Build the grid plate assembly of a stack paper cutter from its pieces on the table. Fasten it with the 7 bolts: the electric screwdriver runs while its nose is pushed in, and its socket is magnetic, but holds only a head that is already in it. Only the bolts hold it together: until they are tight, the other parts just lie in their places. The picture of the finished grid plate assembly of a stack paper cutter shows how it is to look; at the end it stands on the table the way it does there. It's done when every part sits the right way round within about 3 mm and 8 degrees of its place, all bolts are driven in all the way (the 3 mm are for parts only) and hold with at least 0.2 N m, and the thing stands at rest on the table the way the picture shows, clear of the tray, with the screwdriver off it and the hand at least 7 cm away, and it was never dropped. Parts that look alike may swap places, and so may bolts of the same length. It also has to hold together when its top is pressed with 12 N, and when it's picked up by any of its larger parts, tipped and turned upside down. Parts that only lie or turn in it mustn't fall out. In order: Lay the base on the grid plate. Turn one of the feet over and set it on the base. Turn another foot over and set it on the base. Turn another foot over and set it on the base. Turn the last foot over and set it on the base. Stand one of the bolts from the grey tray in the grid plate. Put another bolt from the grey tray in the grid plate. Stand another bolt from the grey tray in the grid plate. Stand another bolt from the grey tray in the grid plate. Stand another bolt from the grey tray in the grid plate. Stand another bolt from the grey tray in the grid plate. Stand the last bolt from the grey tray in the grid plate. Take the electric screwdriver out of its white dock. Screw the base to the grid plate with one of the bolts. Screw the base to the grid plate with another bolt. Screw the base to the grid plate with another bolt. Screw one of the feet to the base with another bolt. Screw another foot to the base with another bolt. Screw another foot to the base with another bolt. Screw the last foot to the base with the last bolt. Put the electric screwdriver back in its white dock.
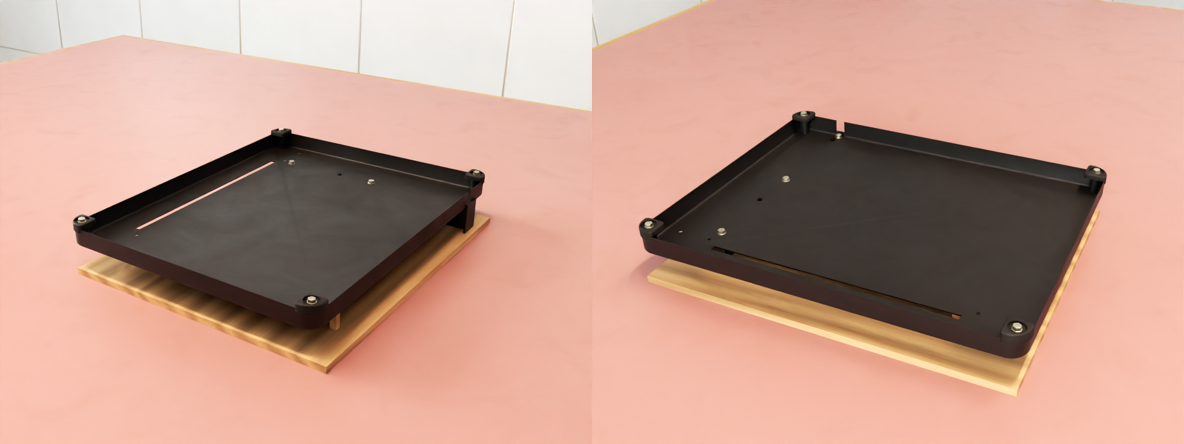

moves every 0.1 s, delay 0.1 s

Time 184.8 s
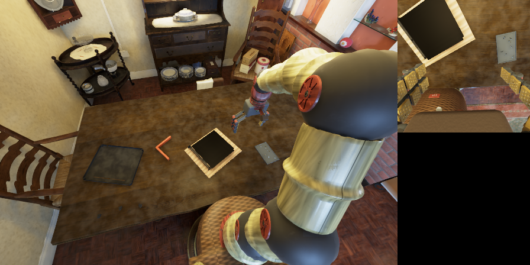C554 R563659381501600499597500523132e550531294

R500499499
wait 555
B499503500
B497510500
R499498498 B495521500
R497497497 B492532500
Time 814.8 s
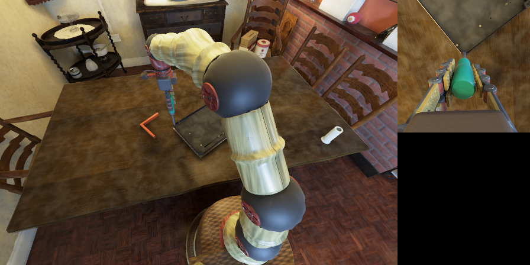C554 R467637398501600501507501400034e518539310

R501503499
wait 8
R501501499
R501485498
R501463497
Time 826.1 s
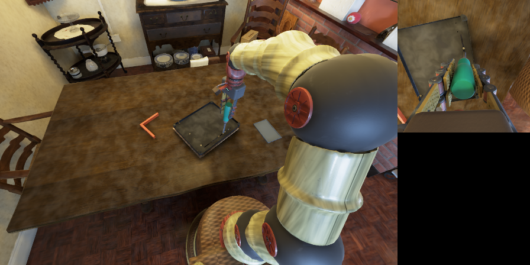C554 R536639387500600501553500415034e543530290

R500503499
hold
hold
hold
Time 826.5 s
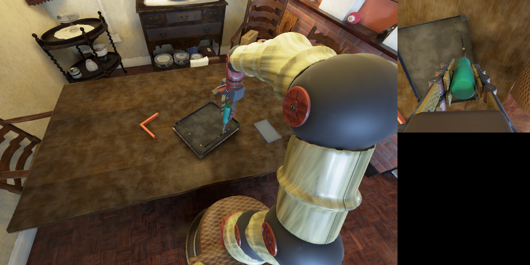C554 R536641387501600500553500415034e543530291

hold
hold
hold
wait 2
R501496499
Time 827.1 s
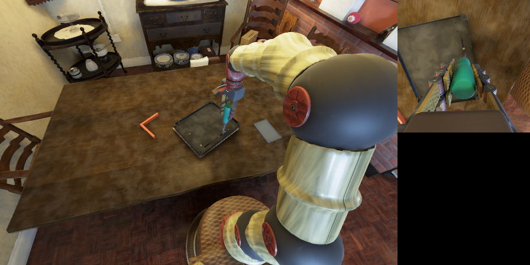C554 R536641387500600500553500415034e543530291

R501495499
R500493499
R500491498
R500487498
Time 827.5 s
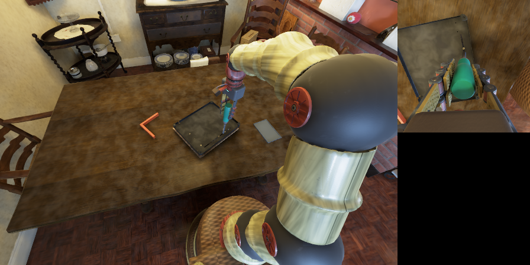C554 R536639387500600501553500415034e543530290

R500483497
R498480495
R494479491
R485480483
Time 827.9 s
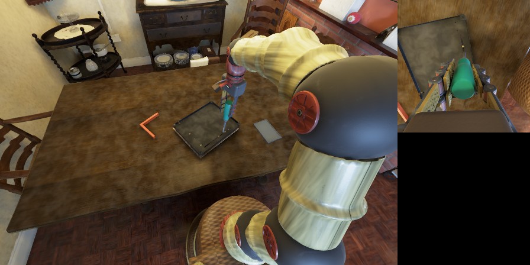C554 R535633386500600501553500415034e543529287

R476482475500501500500
R469488469
R465494465
R466498462
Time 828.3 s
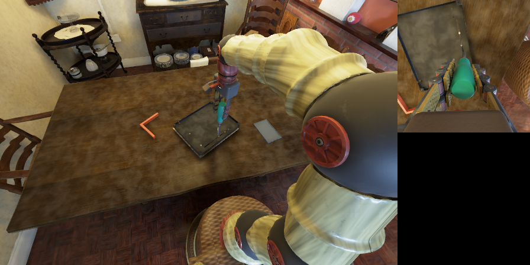C554 R525628376501600501552501415034e543527278

R468498461
R471497463
R473497466
R478498474499499501500
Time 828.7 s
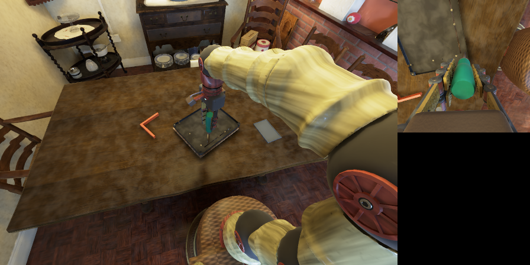C554 R512627361501600502552501415034e545526267

R485498483
R493499492
hold
R501498499
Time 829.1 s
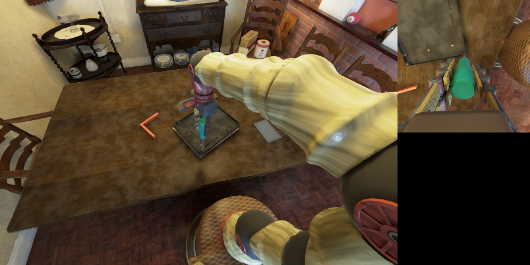C554 R507628355501600501553500415034e546526264

hold
hold
hold
hold
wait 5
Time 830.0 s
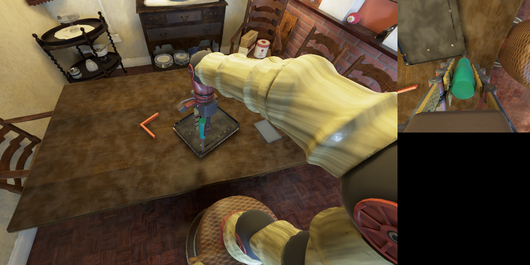C554 R506628355501600501553500415034e546526263

hold
R499502498
R496508497
R495512496
R497507497
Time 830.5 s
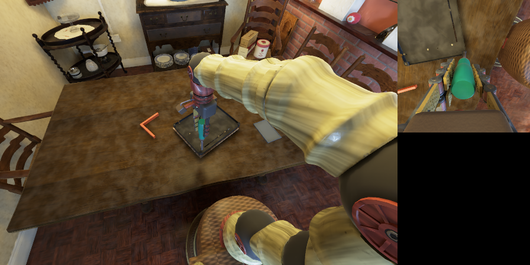C554 R505629355501600501553500415034e546526264

hold
hold
hold
hold
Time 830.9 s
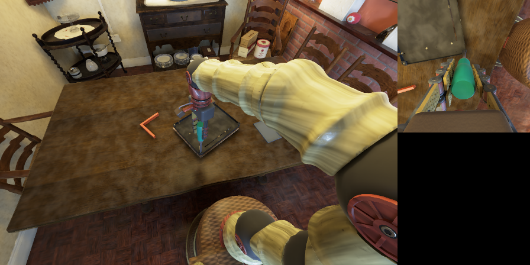C554 R505632354501600501553500415034e546526265

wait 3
R501499499
R501502500
R501505500
R501504499
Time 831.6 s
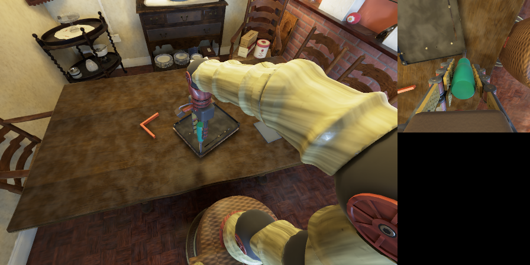C554 R504632354501600501553500415034e545526265

hold
hold
hold
hold
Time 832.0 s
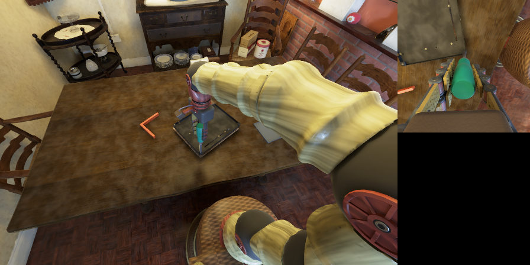C554 R504634354501600501553500415034e545526265

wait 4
R501499500
R501500500
hold
hold
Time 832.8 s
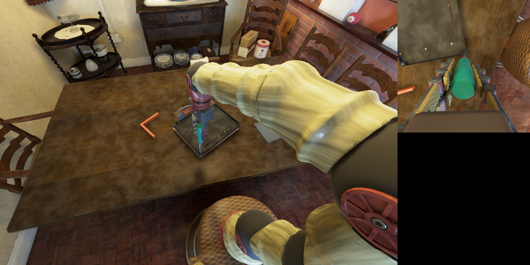C554 R504635354501600501553500415034e545526266

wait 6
R502498499
hold
R501499499
R501500499
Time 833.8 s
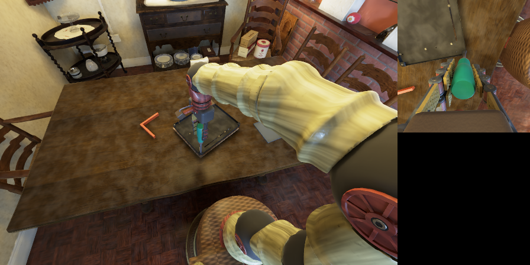C554 R505635354501600501553500415034e545526266

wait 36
R501500499
hold
hold
hold
hold
hold
hold
hold
hold
hold
hold
hold
R501501499
hold
R501502499
hold
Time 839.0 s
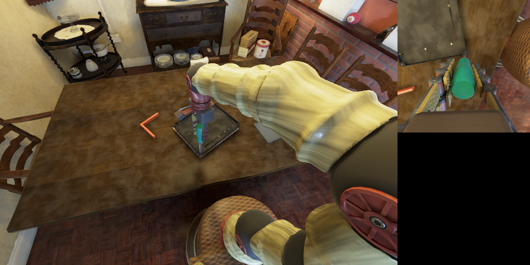C554 R504635354501600501553500415034e545527266

hold
hold
R501501500
R502502500
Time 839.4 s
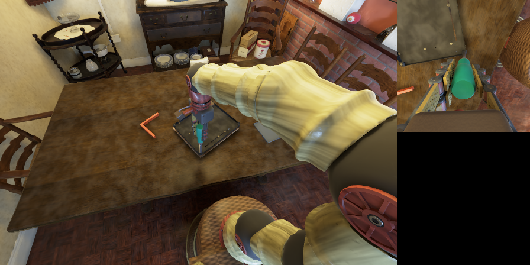C554 R504635354501600500553500415034e545527266

hold
hold
hold
hold
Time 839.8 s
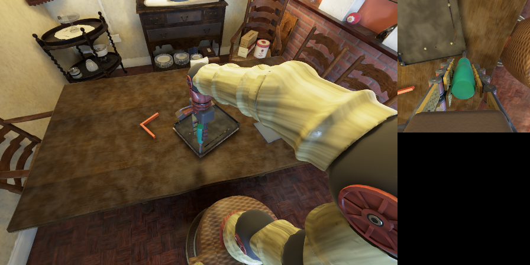C553 R504636354500600500553500415034e545527266

hold
R501502499
hold
hold
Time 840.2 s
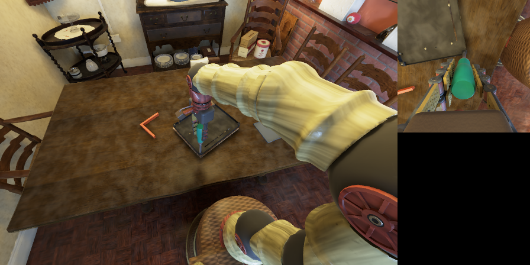C553 R504636354500600501553501415034e545527266

hold
hold
R502502499
hold
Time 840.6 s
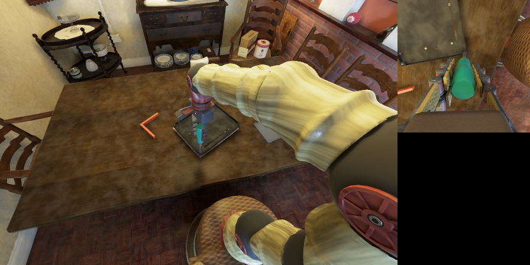C553 R504636354500600501553501415034e545527266

hold
R502502499
hold
hold
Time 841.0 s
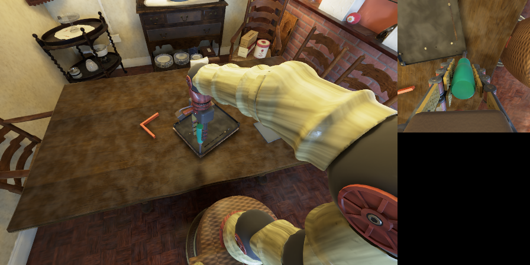C553 R504636355500600501553501415034e545527267

hold
hold
hold
R502503499
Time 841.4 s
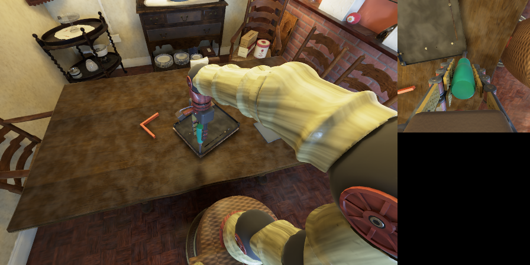C554 R504636355500600501553501415034e545527266

R502501499
R502501499
hold
hold
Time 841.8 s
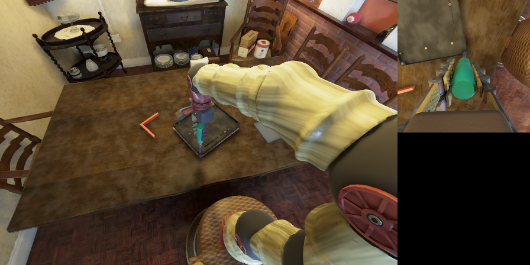C553 R504636355500600501553501415033e545527267

R502502498
hold
hold
hold
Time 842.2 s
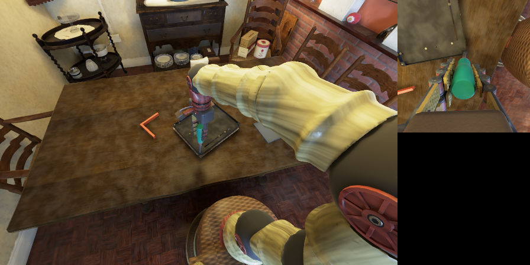C553 R504636355500600501553501415033e545527266

hold
hold
hold
hold
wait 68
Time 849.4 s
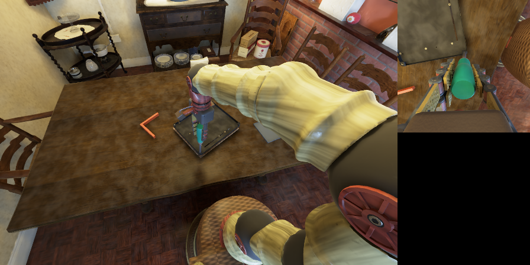C553 R504636355500600501553501415033e545527266

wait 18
R502501499
R502500499
R502499499
R502499499
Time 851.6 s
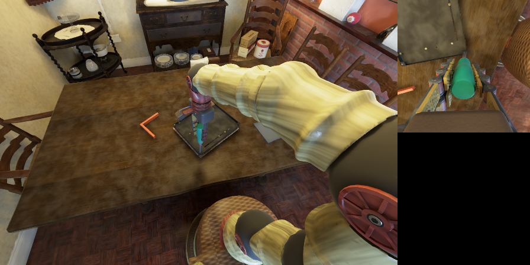C554 R504636355500600501553501415033e545527266

R502498498
hold
hold
R501499499
